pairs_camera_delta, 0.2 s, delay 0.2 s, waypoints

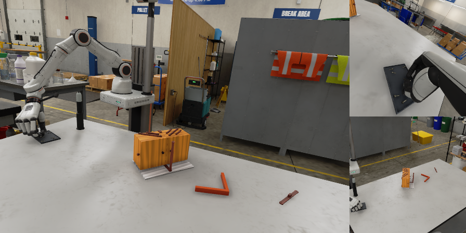R -731 112 1085, 15 96 25, 15 23 -96, 0, tips 25 53 155, 26 80 157, 9 62 105, -14 57 94, -30 55 85. Base. Camera 503, 10 -95 -30

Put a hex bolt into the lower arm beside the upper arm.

position x=+1 y=+4 z=+1 rotation rx=-0.3 ry=+0.2 rz=-0.2 thumb thumb_x=+0 thumb_y=+0 thumb_z=+0 index index_x=+0 index_y=+0 index_z=+0 middle middle_x=+0 middle_y=+0 middle_z=+0 ring ring_x=+0 ring_y=+0 ring_z=+0 little little_x=+0 little_y=+0 little_z=+0 | base forward=+0 left=-1 turn_left=+0.0
